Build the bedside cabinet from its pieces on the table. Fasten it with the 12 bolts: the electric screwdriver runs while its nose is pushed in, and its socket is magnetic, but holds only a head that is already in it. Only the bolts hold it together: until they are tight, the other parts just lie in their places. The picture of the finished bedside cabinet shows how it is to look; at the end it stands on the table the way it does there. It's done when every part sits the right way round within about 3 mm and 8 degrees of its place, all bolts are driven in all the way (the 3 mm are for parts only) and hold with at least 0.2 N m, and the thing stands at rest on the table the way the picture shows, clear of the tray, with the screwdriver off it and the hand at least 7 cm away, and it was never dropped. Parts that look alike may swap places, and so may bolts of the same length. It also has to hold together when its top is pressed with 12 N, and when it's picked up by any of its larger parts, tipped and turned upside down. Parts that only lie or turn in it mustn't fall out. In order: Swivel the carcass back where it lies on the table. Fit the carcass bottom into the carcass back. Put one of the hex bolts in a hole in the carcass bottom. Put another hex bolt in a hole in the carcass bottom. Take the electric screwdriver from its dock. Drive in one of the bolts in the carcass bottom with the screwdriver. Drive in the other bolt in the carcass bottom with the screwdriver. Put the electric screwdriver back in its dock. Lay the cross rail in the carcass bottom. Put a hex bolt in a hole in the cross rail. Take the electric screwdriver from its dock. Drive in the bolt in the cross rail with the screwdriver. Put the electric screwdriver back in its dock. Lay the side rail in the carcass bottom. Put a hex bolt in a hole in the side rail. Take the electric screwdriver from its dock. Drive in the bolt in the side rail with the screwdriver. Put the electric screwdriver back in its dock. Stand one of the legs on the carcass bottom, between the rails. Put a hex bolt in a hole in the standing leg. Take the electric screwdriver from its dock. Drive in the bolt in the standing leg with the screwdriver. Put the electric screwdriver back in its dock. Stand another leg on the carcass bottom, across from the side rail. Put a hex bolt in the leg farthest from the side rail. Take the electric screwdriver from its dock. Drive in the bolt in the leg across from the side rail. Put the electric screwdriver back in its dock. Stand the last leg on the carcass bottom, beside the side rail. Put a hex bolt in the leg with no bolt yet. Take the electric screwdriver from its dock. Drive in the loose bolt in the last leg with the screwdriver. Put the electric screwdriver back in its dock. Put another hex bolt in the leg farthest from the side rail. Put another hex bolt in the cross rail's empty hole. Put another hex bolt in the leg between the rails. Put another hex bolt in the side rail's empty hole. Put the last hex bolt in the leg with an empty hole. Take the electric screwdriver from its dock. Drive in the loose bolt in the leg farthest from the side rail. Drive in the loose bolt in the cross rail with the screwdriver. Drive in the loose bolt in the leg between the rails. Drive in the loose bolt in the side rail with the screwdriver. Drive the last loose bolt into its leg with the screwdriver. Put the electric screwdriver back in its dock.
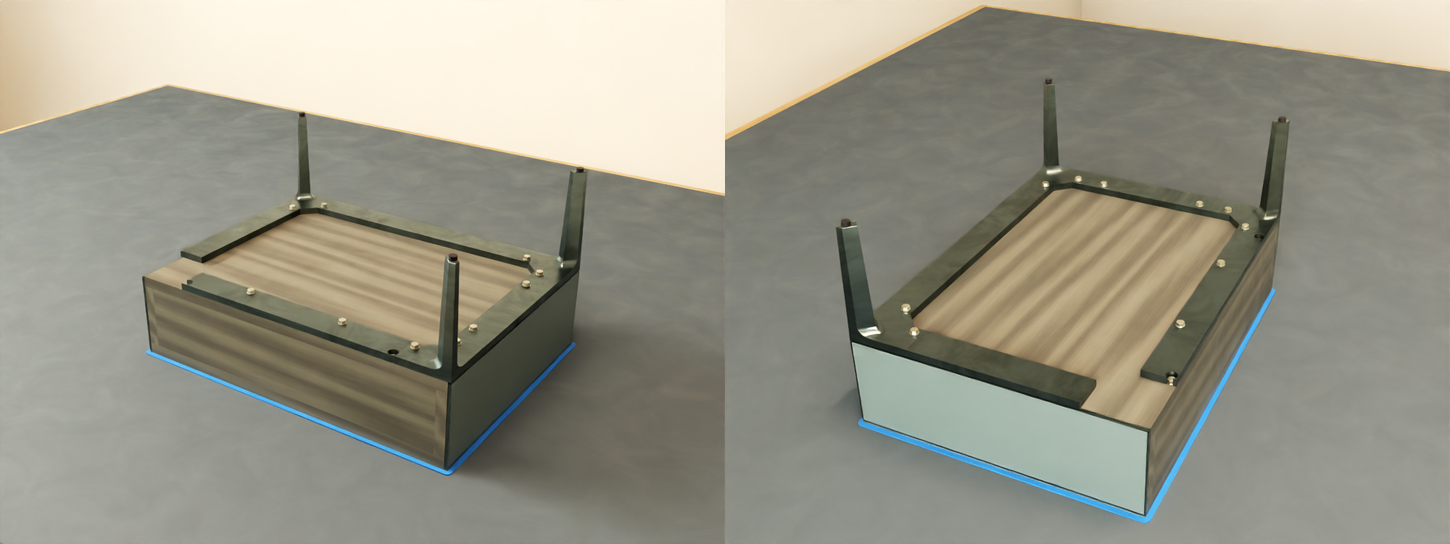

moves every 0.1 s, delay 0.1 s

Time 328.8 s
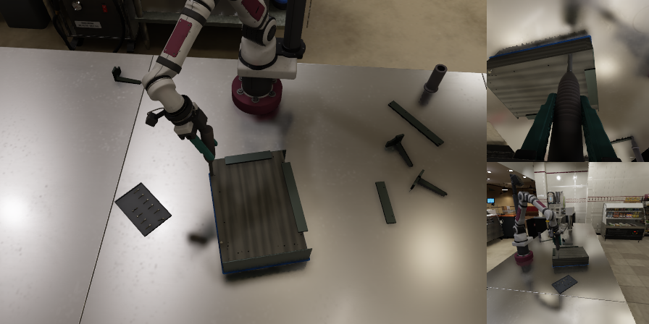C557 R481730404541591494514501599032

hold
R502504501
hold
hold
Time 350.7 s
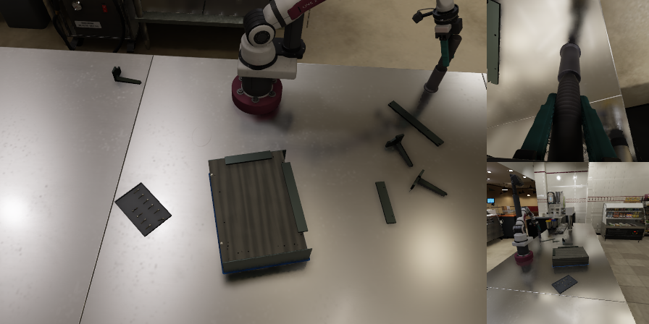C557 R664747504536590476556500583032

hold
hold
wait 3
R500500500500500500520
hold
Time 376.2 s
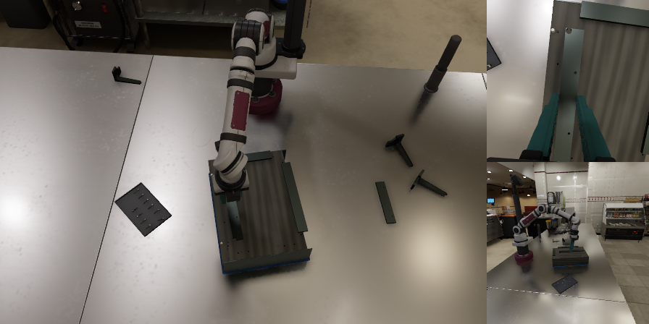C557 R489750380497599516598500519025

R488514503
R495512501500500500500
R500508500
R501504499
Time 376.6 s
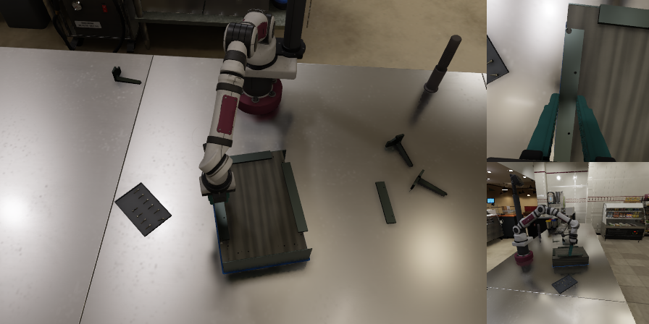C557 R484755381497599516598500518025

hold
hold
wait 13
R500502500
R500504499
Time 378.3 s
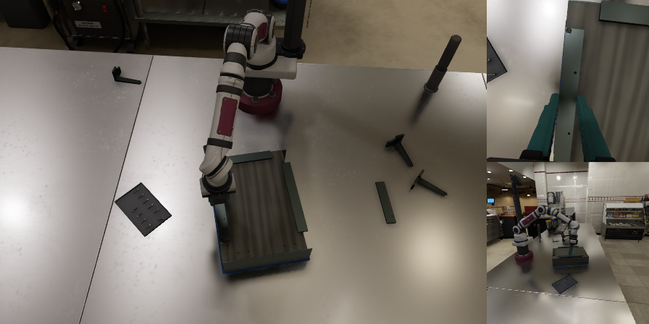C557 R485756381497599516598500518025

R500505499
R500504500
R500504500
R500504500
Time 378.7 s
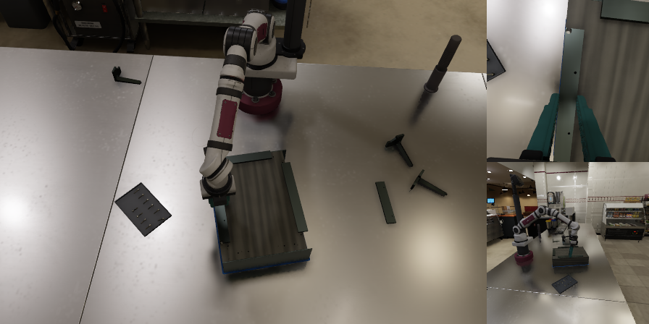C557 R485758381497599516598500518025

hold
R500498501
hold
hold
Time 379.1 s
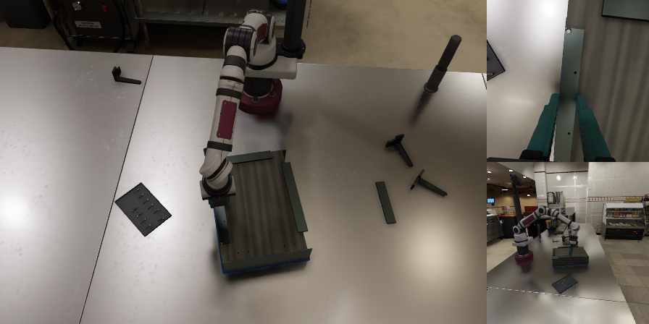C557 R485758381497599516598500518025

R500500500
hold
hold
hold
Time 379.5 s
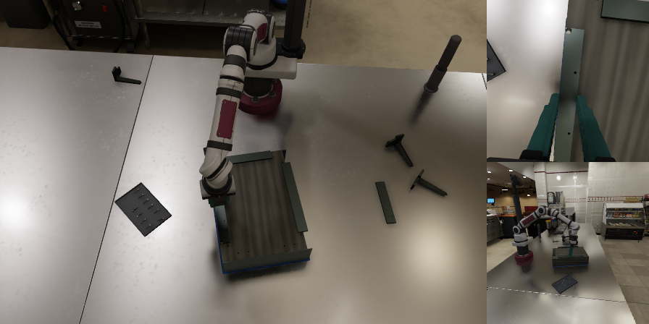C557 R485758381497599516598500518025

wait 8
R500497501
R499494501
R499495500
hold
hold
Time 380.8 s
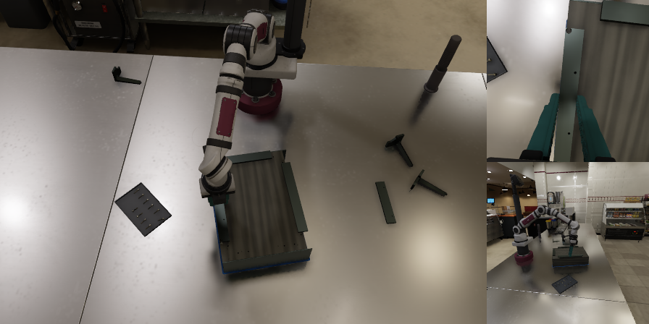C557 R484756381497599516598500518025

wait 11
R500500500
R500502499
R500503499
R500504499
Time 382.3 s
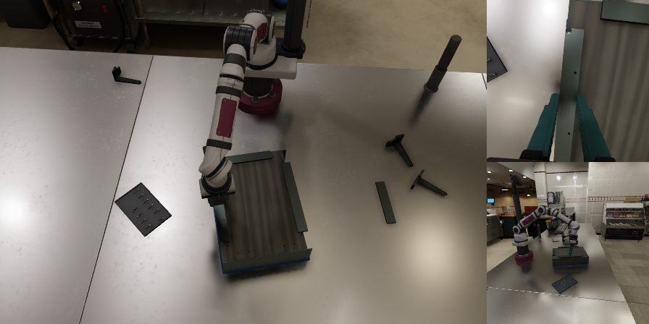C557 R484757381497599516598500518025

R500504498
R500503498
R500502499
R500502499
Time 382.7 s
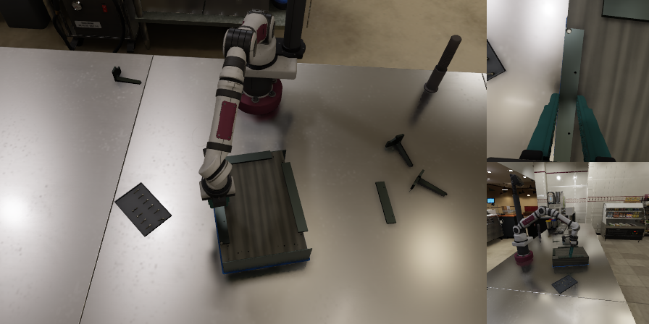C557 R484758380497599516598500518025

hold
R500500500
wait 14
R500499499
R500496500
R501495500
R501496500
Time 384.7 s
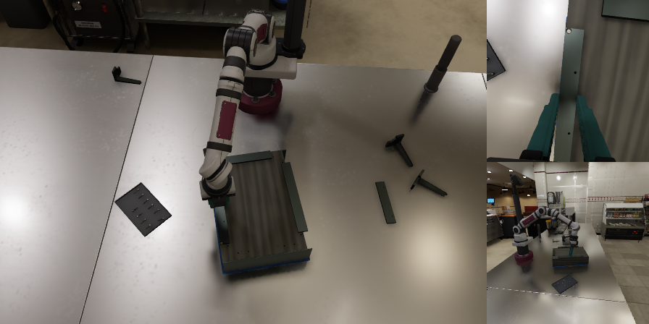C557 R484757380497599516598500518025

hold
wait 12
R500500500
R499501500
R499503500
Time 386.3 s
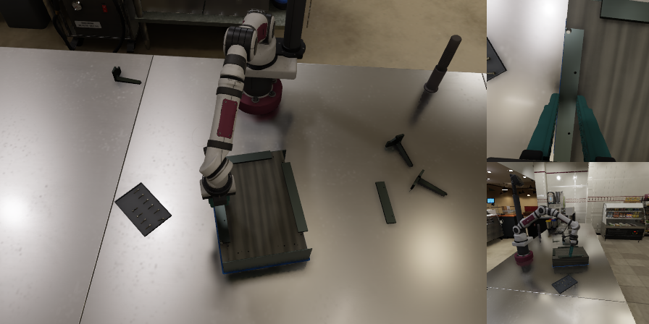C557 R485757380497599516598500518025

R500504500
R501504500
R501504500
R500504500
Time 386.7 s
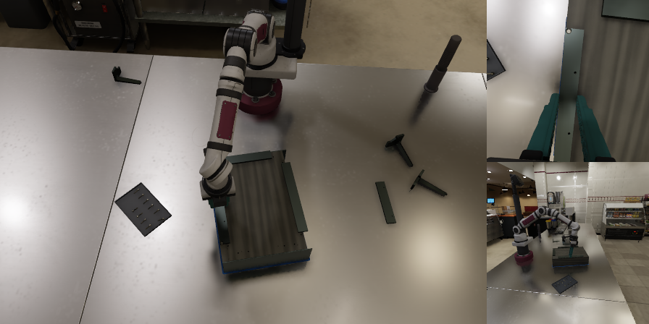C557 R485758380497599516598500518025

R500500500500500500500
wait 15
R500499500
R500497500
R499495500
hold
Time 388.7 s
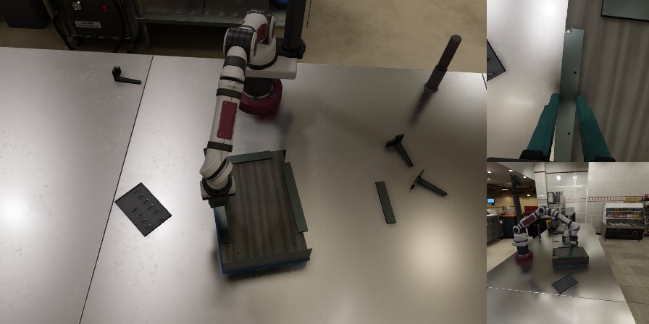C557 R485758380497599516598500518025

hold
hold
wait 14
R500500499
R501501499
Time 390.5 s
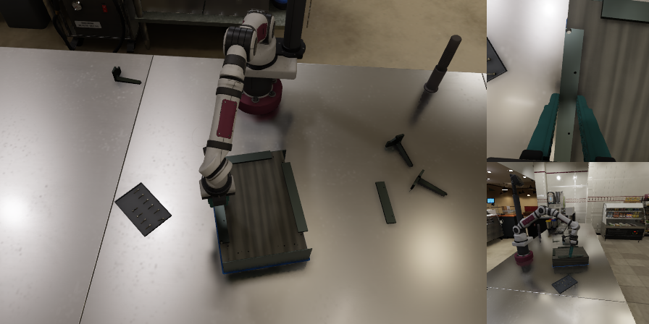C557 R484757380497599516598500518025

R501502500
R500503501
R500504500
R500504500
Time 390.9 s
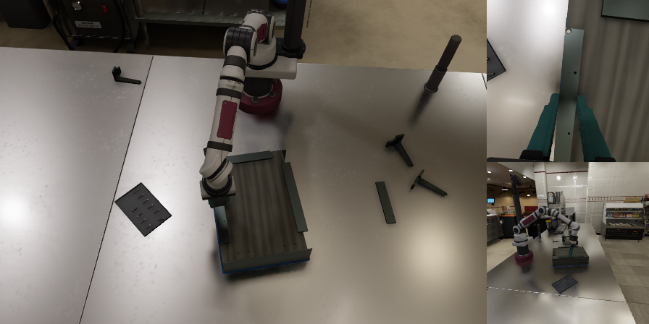C557 R484758380497599516598500518025

hold
R500500500
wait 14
R500499500
R500497499
R500495499
R500496499
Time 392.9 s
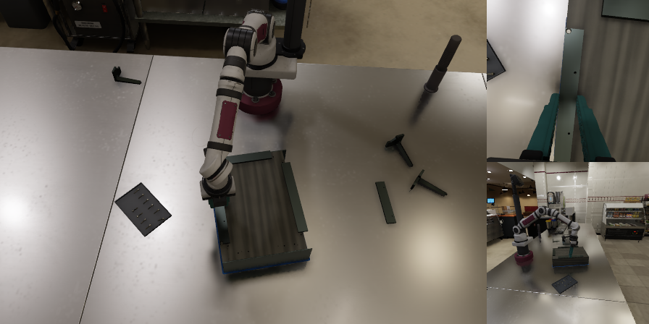C557 R484758380497599516598500518025

R500498500
hold
hold
hold
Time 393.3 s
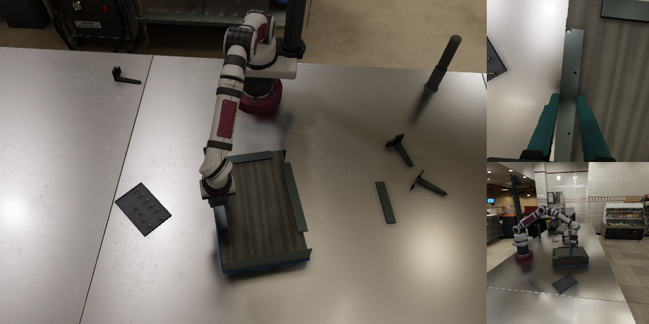C557 R484757380497599516598500518025

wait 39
R500500500500500501500
R500502501
R500503501
R500503501
R500503500
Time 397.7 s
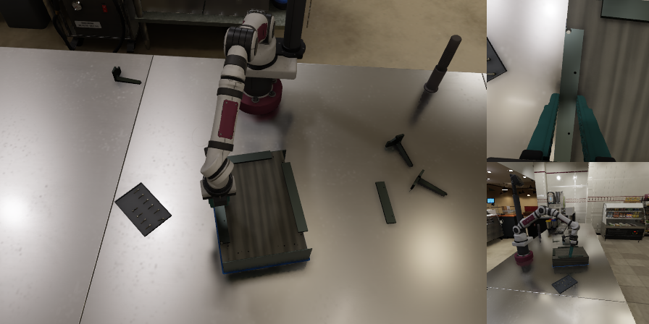C557 R485758380496599516598501518025

R500502500
R500501500
hold
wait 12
R500501500500500500515
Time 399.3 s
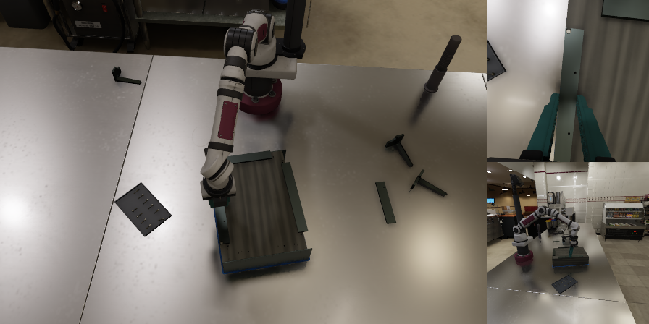C557 R485758380496599516598501518025

R500500500500500500509
hold
hold
hold
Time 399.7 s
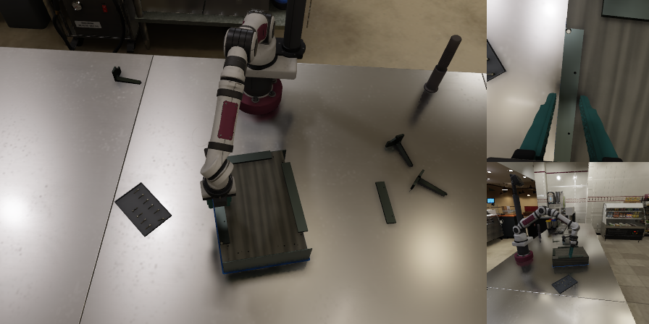C557 R485758380496599516598501518034

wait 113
R500499500
R500496500
R500492500
R498488501
R496486500499502500500
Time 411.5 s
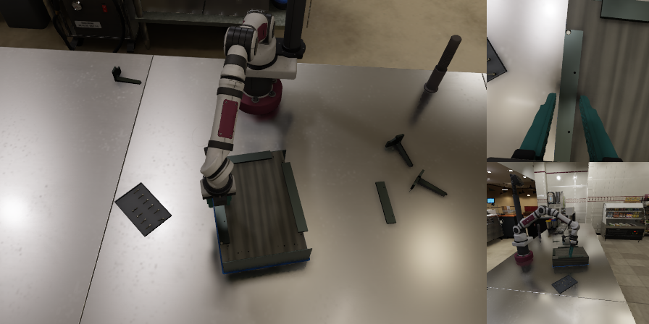C557 R485757380496599516598501518034

R492486499498505501500
R486489497497508501500
R478494495496511502500
R471499493494513502479
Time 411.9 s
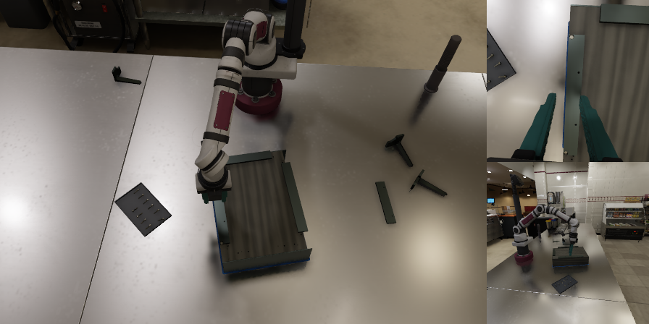C557 R480751380496599513600502509034

R467504493493515502500
R465509495493516502500
R465512497493517503500
R466514497493517503500
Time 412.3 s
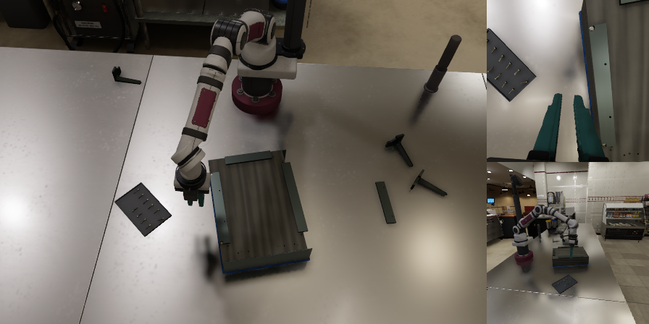C557 R468753378496600506599505490013

R467514497492517503500
R468515497492516502500
R467516498492516502500
R466517499492517502500
